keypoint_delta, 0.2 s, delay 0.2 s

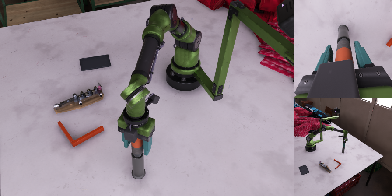R -34 700 504, 0 100 0, -91 0 41, 56. Camera 858, -1 70 71, 100 1 0

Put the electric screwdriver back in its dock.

R499454499
